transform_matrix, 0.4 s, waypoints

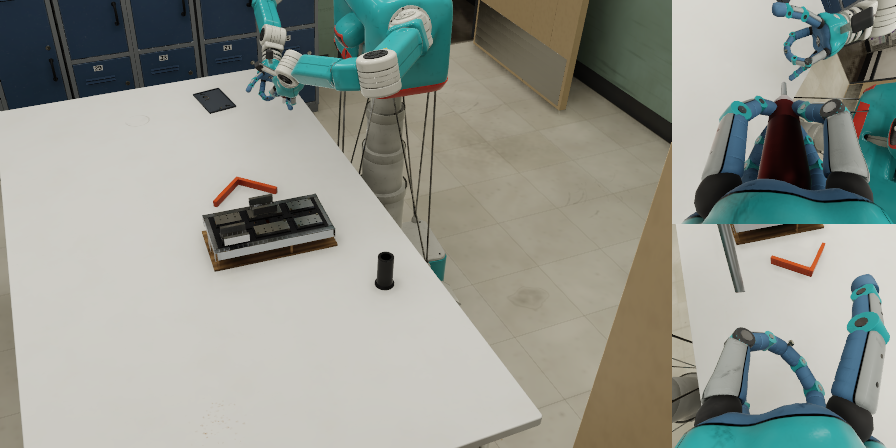R 375 -4 134, 24 77 -60, 57 -61 -55, 0, tips 0 -5 111, 84 0 117, 0 4 111, -84 0 118. L 355 144 236, -8 -73 -68, 19 -68 71, 26, tips 0 21 122, 20 0 122, 0 -19 122, -19 0 122. Base. Camera 754 2011 1233, -22 -76 -61, -96 28 1
right matrix: 0.786 0.571 0.238 0.375 0.210 -0.608 0.766 -0.004 0.582 -0.551 -0.598 0.134; gripper: 0.000; thumb: 0.000 -0.005 0.111; index: 0.084 0.000 0.117; middle: 0.000 0.004 0.111; ring: -0.084 0.000 0.118
left matrix: 0.979 0.187 -0.077 0.355 0.073 -0.684 -0.726 0.144 -0.188 0.705 -0.683 0.236; gripper: 0.026; thumb: 0.000 0.021 0.122; index: 0.020 0.000 0.122; middle: 0.000 -0.019 0.122; ring: -0.019 0.000 0.122
base: 0.000 0.000 0.000

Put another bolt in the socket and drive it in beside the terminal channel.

right matrix: 0.449 0.857 0.254 0.359 0.363 -0.435 0.824 0.023 0.816 -0.278 -0.506 0.134; thumb: 0.000 -0.002 0.108; middle: 0.000 -0.001 0.108
left matrix: 0.979 0.187 -0.078 0.355 0.073 -0.684 -0.726 0.144 -0.189 0.705 -0.684 0.236; gripper: 0.011; thumb: 0.000 -0.005 0.106; index: -0.019 -0.006 0.090; middle: 0.001 0.021 0.089; ring: 0.018 -0.006 0.093
